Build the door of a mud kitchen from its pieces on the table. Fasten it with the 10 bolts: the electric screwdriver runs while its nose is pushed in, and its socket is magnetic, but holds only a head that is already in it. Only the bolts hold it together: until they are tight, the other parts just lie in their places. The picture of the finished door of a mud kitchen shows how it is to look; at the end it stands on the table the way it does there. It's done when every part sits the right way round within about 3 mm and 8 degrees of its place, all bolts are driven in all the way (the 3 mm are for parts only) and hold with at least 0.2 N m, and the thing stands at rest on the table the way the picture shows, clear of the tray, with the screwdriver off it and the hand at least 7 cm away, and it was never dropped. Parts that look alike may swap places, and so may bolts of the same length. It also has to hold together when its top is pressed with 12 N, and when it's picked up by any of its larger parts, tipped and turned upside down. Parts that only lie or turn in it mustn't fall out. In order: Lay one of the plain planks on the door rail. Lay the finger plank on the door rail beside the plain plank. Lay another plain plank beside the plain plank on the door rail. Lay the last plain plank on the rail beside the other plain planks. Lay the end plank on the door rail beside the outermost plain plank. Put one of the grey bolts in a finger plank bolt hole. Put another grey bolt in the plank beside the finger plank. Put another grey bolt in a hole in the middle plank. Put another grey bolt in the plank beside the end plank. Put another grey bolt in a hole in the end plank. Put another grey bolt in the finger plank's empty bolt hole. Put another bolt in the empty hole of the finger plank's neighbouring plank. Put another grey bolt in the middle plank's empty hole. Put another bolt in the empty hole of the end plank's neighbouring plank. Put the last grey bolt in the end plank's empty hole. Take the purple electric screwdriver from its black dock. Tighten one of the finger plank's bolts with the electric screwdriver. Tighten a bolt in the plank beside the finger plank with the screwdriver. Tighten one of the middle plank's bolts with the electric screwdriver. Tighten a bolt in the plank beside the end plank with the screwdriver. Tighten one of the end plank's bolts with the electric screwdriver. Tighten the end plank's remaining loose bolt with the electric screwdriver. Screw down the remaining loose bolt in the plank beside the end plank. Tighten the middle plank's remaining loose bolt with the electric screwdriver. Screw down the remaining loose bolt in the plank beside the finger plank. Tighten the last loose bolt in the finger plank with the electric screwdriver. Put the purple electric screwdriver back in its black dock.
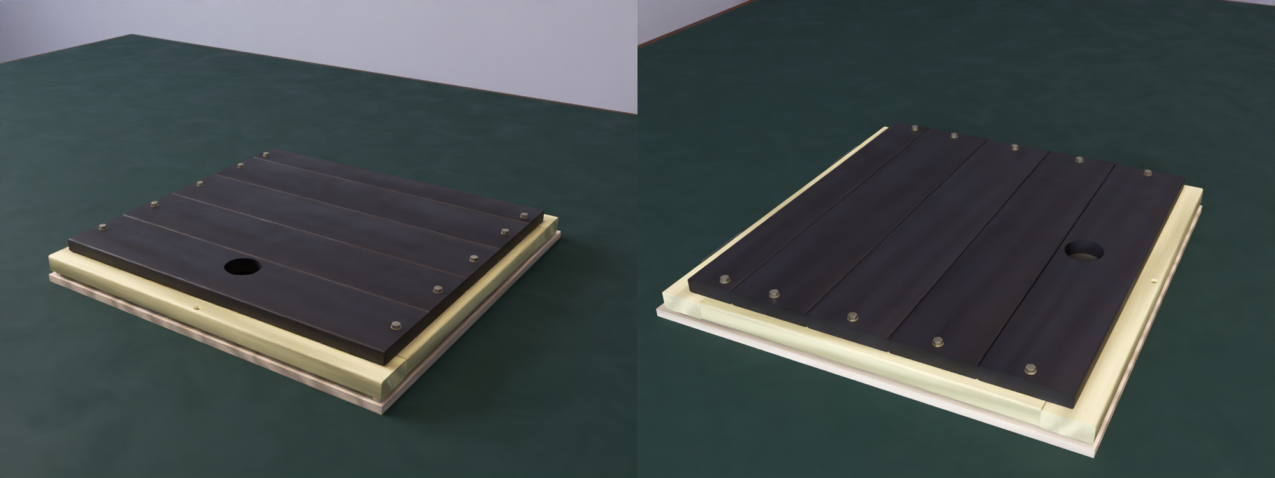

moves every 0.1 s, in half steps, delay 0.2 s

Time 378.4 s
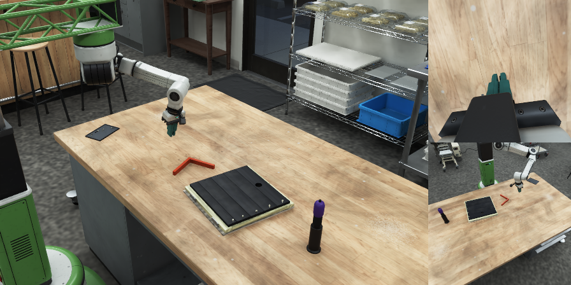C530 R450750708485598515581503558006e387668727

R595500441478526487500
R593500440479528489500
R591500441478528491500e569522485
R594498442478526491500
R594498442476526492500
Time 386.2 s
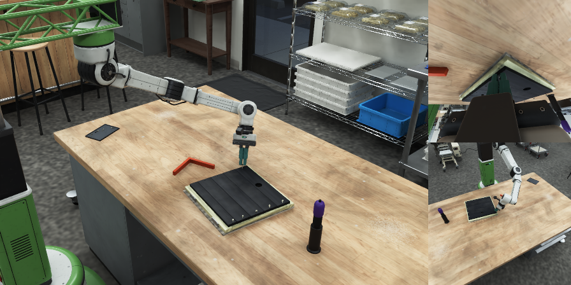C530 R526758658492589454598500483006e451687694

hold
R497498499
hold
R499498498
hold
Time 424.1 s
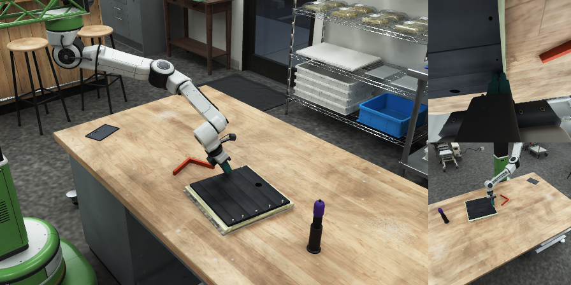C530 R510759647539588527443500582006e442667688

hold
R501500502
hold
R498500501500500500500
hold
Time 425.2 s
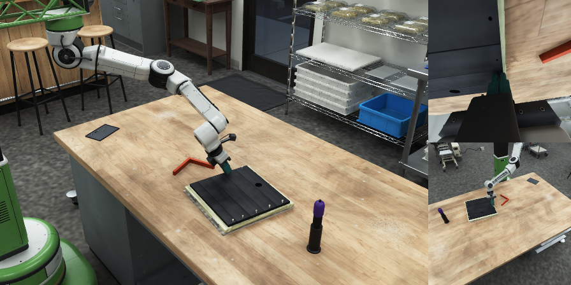C530 R510759647538588527443500582006e442667688

hold
hold
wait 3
R500500500
R500502500
hold
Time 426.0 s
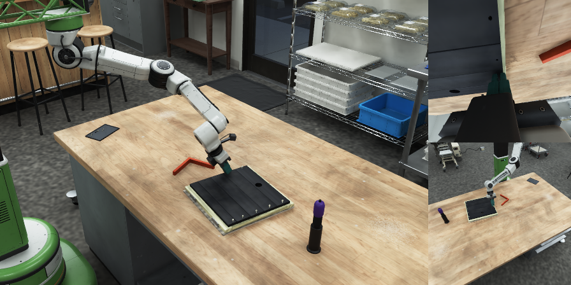C530 R510759647538588527443500582006e442667688

hold
hold
hold
hold
hold
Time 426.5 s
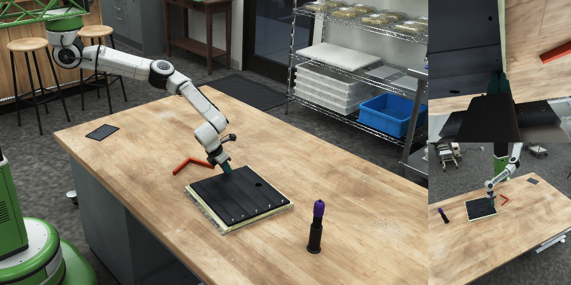C530 R510759647538588527443500582006e442668688

hold
hold
R498500501500500500514
R498500501500500500506
hold
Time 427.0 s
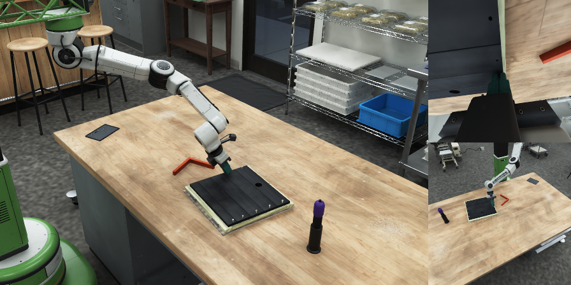C530 R510759647538588527443500582006e442668688

hold
hold
hold
hold
hold
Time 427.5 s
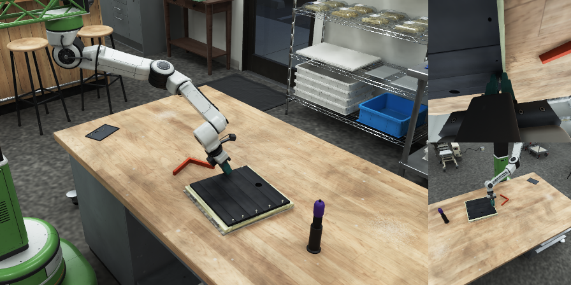C530 R510759647538588527443500582012e442668688

hold
hold
hold
hold
hold
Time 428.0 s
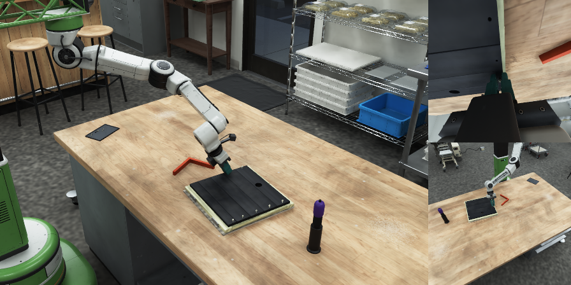C530 R510759647538588527443500582012e442668688

hold
hold
hold
hold
hold
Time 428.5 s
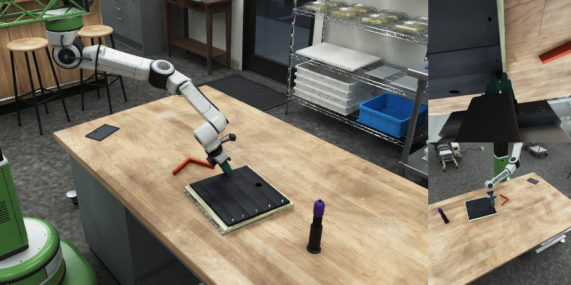C530 R510759647538588527443500582012e442668688

hold
hold
hold
hold
hold
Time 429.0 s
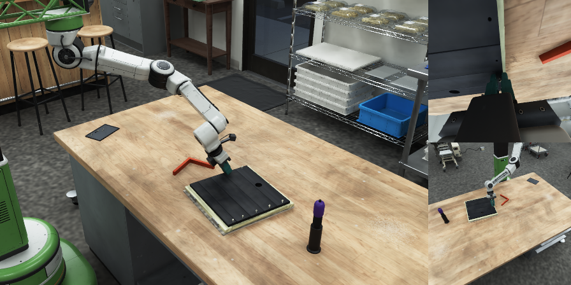C530 R510759647538588527443500582012e442668688

hold
hold
hold
hold
hold
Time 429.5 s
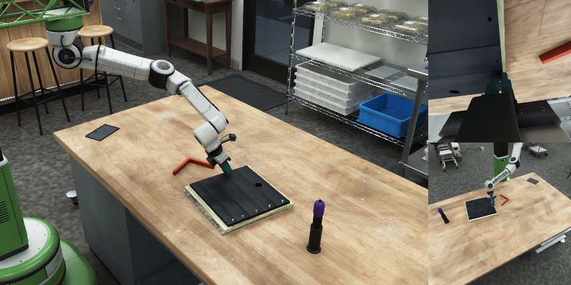C530 R510759647538588527443500582012e442668688

hold
hold
hold
hold
hold
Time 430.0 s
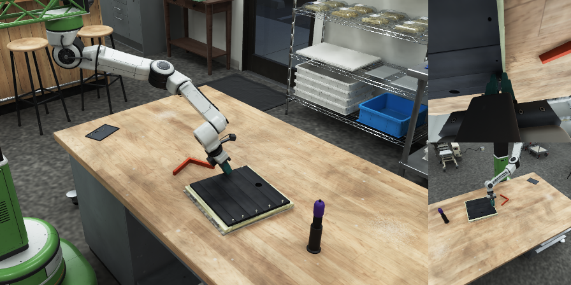C530 R510759647538588527443500582012e442668688

hold
hold
hold
hold
hold
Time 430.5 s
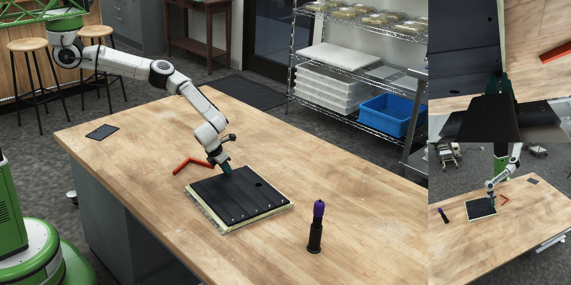C530 R510759647538588527443500582012e442668688

hold
hold
hold
hold
hold
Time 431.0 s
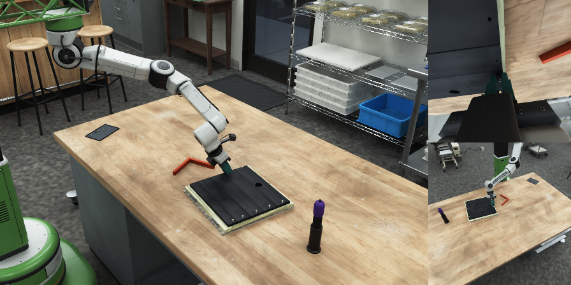C530 R510759647538588527443500582012e442668688

hold
hold
hold
hold
hold
